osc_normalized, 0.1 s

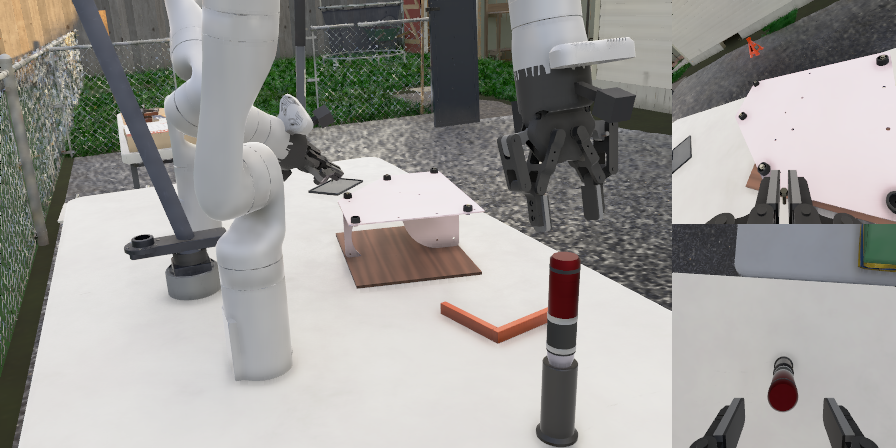R 351 -638 286, 2 -22 -97, -100 -6 0, 60. L 267 -63 213, 76 38 -52, 13 -88 -46, 6. Camera -79 -1207 510, 28 91 -32, 95 -31 -6

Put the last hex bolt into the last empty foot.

[0.000, 0.000, 0.000, 0.000, 0.000, 0.000, -0.41, -0.042, -0.072, -0.015, -0.085, -0.067, -0.007, 0.88]
